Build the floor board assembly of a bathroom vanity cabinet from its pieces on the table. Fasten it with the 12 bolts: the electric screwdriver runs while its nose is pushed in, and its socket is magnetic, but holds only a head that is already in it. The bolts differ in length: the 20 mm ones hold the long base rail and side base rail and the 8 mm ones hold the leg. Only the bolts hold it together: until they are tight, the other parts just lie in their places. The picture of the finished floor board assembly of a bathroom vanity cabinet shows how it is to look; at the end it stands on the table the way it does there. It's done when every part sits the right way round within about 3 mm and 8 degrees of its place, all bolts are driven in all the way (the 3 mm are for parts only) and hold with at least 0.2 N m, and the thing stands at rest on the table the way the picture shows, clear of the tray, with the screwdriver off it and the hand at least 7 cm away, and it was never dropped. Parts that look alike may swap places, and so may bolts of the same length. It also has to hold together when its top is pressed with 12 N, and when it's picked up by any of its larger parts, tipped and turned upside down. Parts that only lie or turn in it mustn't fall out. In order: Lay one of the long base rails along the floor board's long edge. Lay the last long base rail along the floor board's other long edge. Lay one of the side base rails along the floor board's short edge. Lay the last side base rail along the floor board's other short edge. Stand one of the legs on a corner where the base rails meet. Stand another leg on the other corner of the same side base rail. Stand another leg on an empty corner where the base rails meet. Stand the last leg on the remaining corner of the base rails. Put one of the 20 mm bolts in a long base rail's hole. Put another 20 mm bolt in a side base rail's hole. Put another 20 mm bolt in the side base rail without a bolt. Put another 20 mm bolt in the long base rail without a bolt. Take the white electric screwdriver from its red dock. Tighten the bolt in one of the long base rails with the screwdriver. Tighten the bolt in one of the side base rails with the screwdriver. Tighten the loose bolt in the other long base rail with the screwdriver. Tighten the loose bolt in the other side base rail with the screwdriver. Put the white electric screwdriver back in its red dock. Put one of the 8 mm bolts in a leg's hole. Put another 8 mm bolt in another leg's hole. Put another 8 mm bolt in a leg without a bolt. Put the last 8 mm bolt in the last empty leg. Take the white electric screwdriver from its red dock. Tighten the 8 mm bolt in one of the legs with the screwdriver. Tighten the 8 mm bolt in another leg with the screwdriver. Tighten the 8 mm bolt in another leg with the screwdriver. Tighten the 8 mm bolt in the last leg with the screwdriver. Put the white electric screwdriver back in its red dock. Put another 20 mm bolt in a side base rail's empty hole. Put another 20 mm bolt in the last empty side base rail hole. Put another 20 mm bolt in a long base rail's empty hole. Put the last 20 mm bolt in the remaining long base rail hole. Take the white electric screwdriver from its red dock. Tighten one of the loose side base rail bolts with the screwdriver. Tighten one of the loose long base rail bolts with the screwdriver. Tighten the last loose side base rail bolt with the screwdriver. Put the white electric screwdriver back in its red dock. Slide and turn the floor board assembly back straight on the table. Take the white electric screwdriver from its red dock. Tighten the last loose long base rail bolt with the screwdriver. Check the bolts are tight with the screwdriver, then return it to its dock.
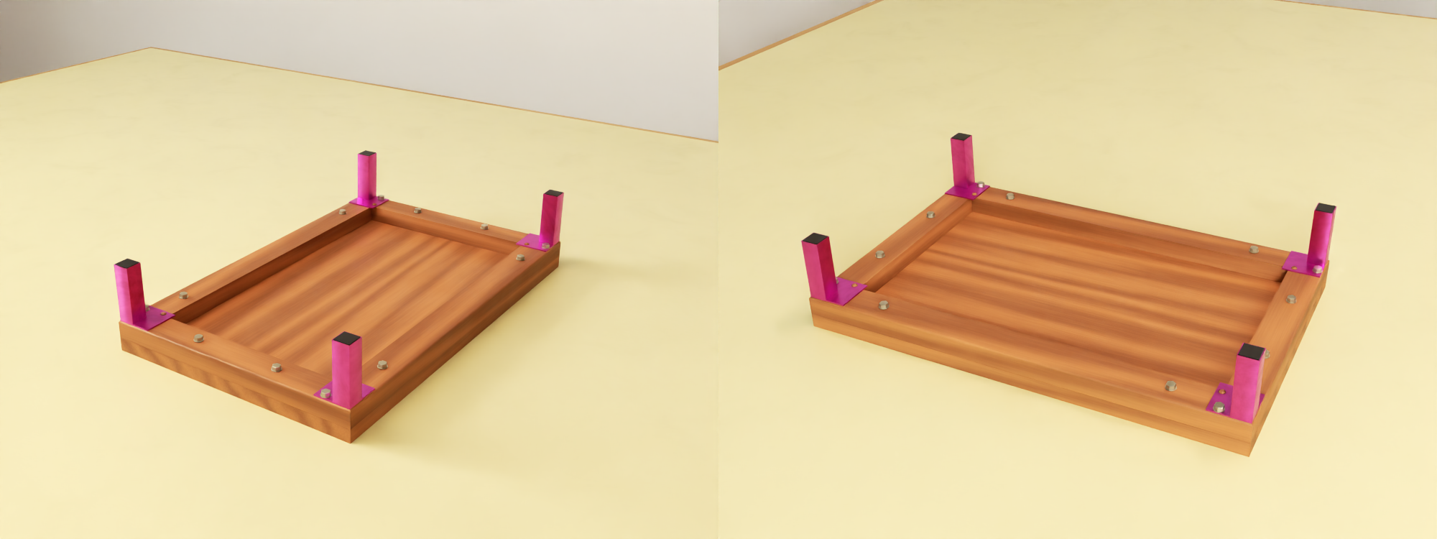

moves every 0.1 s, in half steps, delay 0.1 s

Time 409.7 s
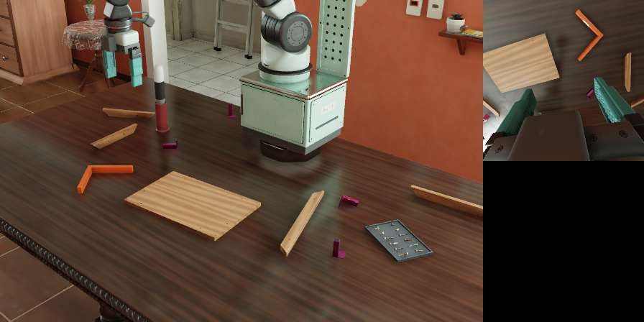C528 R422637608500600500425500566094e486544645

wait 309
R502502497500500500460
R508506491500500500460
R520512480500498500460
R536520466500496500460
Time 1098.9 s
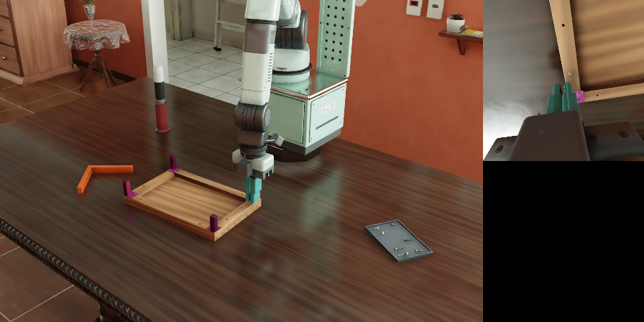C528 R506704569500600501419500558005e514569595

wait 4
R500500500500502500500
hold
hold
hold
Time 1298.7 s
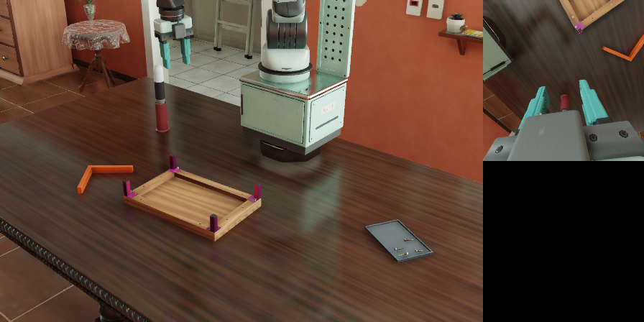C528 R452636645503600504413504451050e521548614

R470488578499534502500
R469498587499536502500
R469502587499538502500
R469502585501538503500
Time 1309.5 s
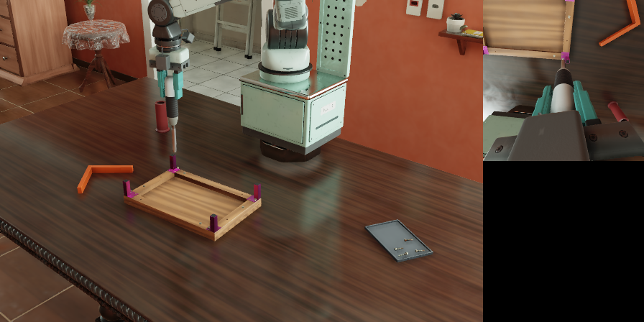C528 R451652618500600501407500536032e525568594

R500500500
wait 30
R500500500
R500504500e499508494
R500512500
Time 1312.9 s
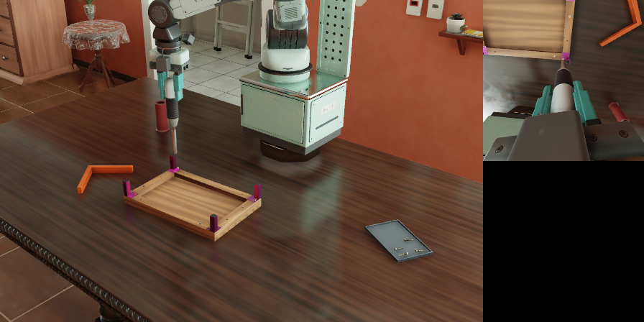C528 R451653618500600500407500535032e525569594

R499518502
R499526502
R500530500
R498530499
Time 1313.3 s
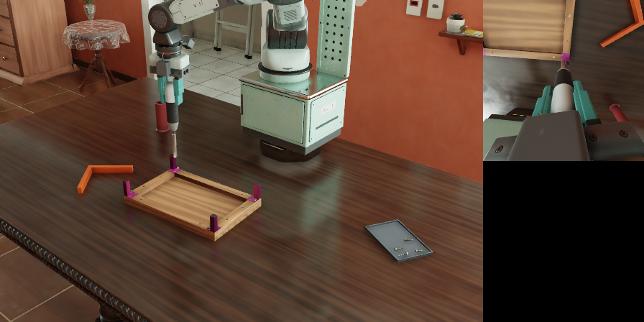C528 R451657618500600500406500535032e524571593

R498524499
R500518500
R502512501
R500506500
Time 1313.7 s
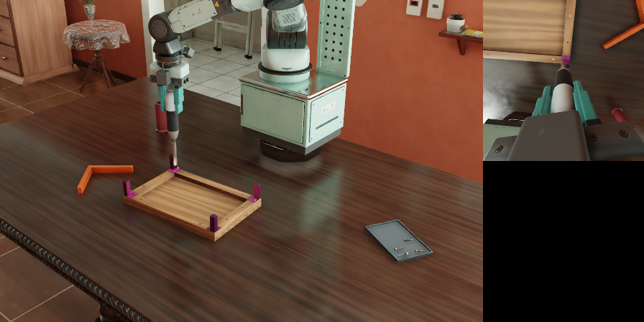C528 R451662618500600500406500535032e522573591

hold
hold
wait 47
R502498501
R503500502
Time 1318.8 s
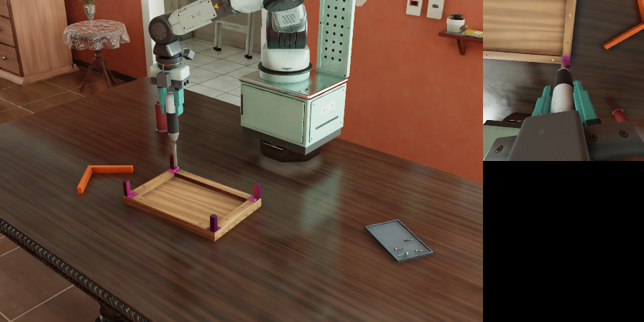C528 R451663618500600500406500535032e522574591

R505500503
R504500505
R505500508
R503500507
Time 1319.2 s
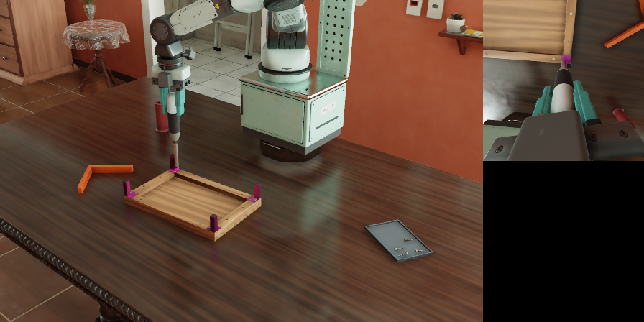C528 R452664618500600500407500535032e522574591

R504500505
R502500504
R501500503
hold
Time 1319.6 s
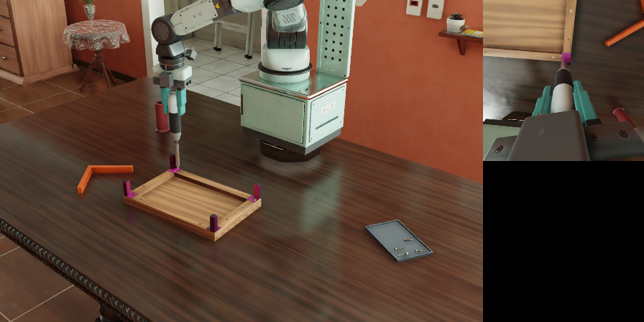C528 R452664620500600500406500535032e522573591

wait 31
R498498499
R497498498501500498500
hold
hold
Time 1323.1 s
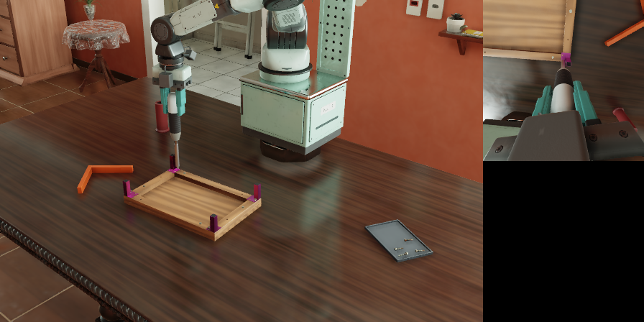C528 R452664620500600501406500535032e521574591

hold
hold
Re497490505
hold
hold
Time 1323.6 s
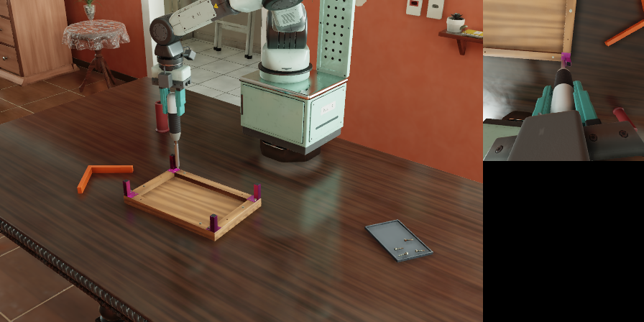C528 R452664620501600501407500536032e521573591

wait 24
R500502500
R500506500
R500510500
R500508500
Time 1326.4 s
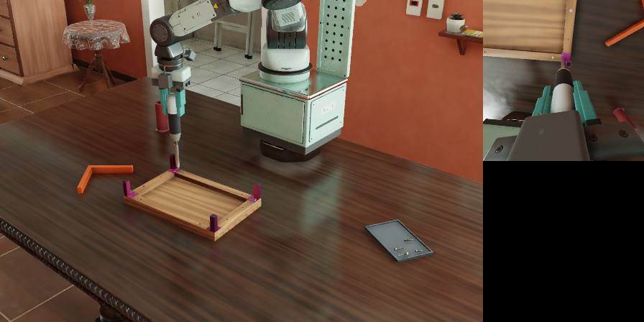C528 R452665619501600501406500535032e521573592

R500508500498500499500
R501510498
R501508498
hold
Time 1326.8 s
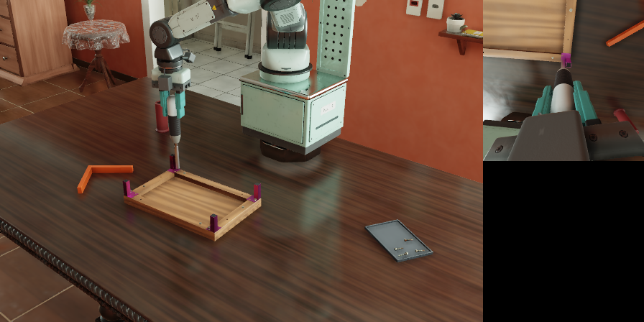C528 R452666620501600501407501535032e520574591

hold
R501506498
hold
R501508498
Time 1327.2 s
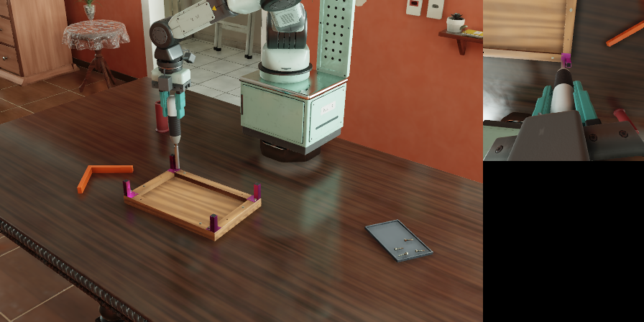C528 R452666620501600501406501535032e520574591

hold
hold
hold
hold
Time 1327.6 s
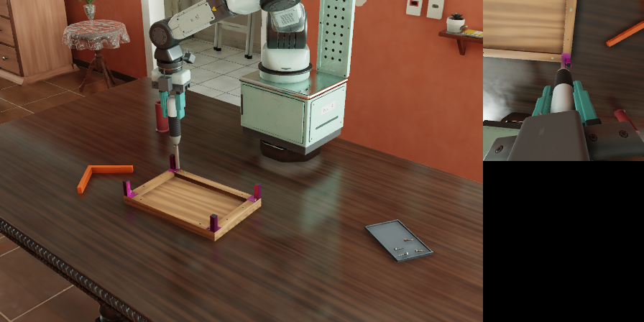C528 R452667620501600501406501535032e519574591

R501506498
R501508498
hold
hold
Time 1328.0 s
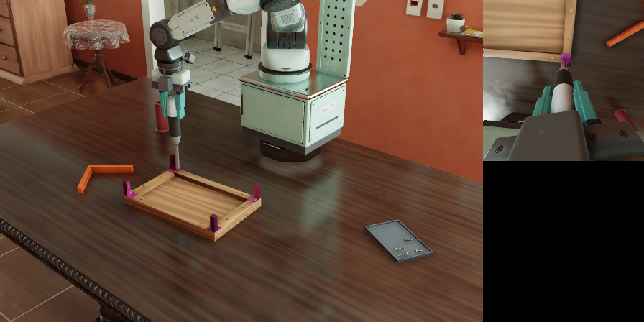C528 R452667620501600501406501535032e519574591

hold
hold
hold
hold
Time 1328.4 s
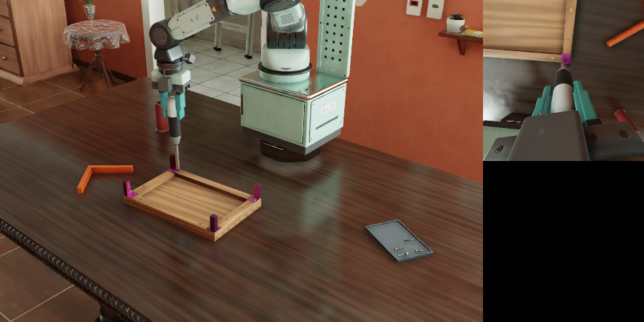C528 R452667620501600501406501535032e519574591

R501508498
hold
hold
hold
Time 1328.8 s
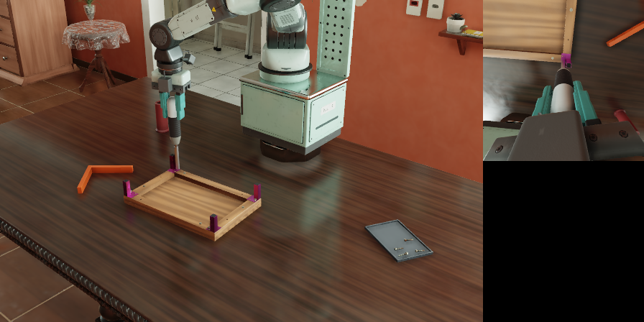C528 R452667620501600501406501535032e519574591

hold
hold
hold
hold
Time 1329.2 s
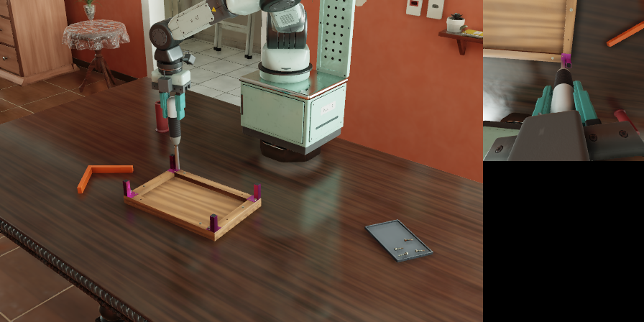C528 R452667620501600501406501535032e519574591

R501508498
hold
R501506498
hold
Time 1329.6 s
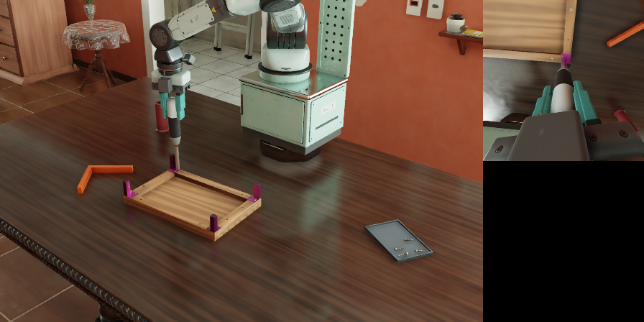C528 R452667620501600501406501535032e519574591

R501506498
hold
hold
R501508498
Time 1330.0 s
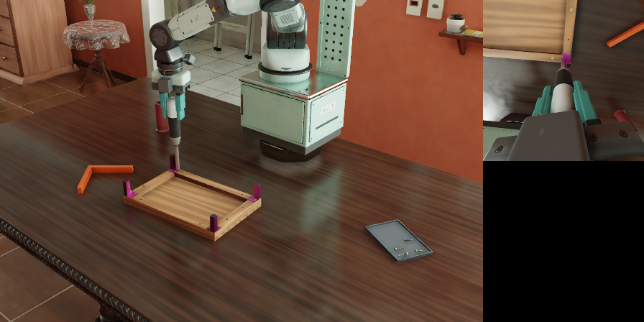C528 R452667620501600501406501535032e519574591

hold
R501506498
hold
hold
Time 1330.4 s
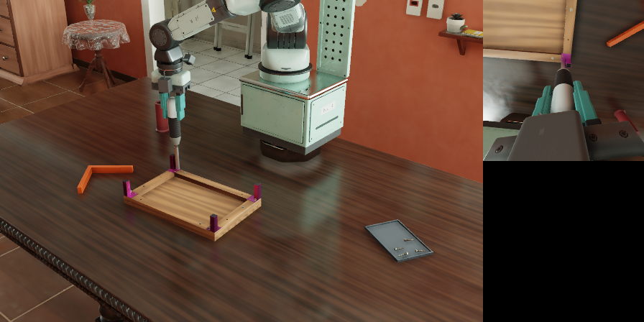C528 R452668620501600501406501535032e519574591

hold
hold
hold
hold
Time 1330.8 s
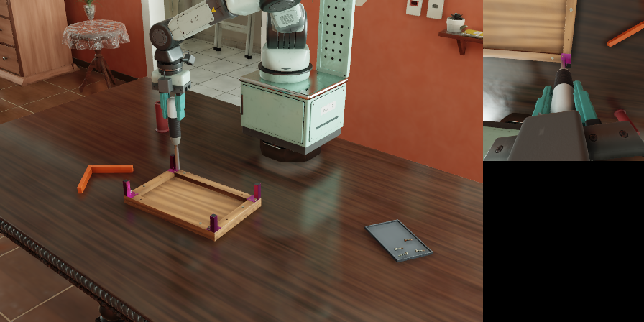C528 R452667620501600501406501535032e519574591

hold
R501504498499496502500
R501500498499492502500
R501470498497490501500
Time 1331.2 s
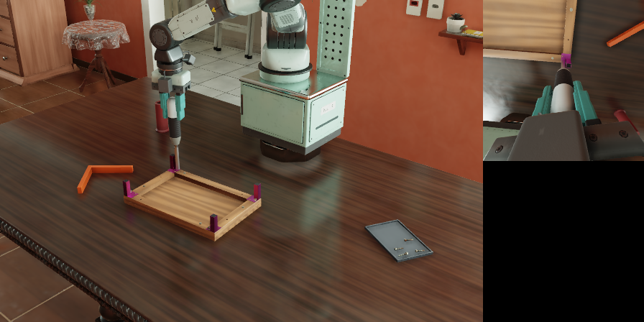C528 R452667620501600501406500535032e519574591

R502426497497490501500
R504414498
R503438499
R500470500
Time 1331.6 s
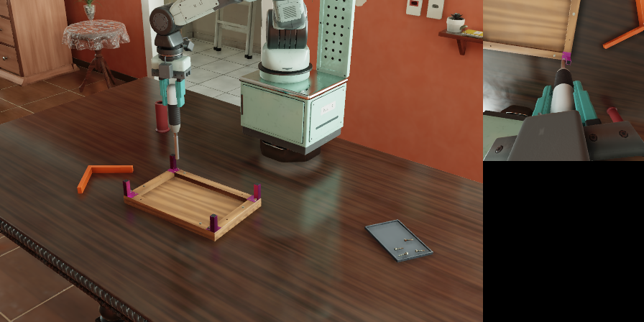C528 R452656619500600500404500529032e524567595

hold
hold
hold
hold
hold
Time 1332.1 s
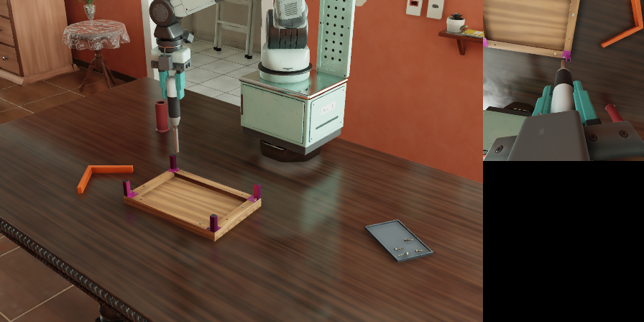C528 R452652619500600500404500529032e525565596

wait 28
R494498491
R486498481
R474498466
R464498453
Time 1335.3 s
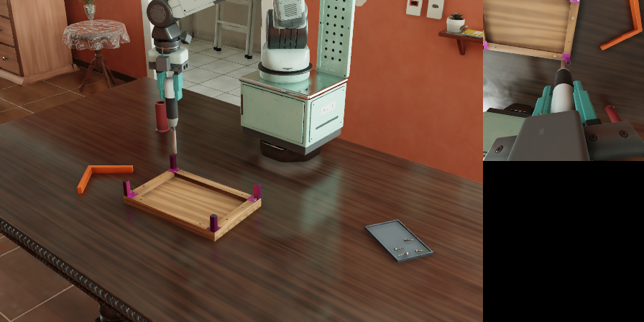C528 R450652617501600500404501529032e524566596

R452498438e474532481
R445498426
R442496421499500502500
R441496418
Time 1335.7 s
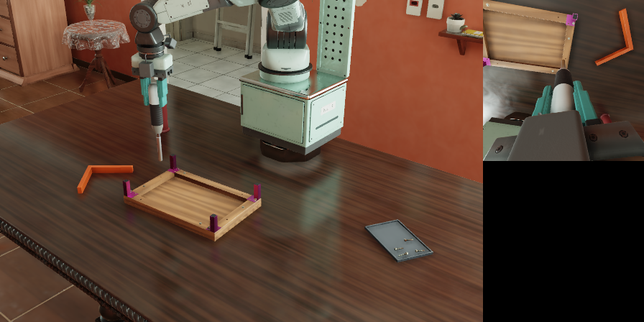C528 R440652603501600500404501529032e519572592

R445500426
R452504438
R461512453
R470520469
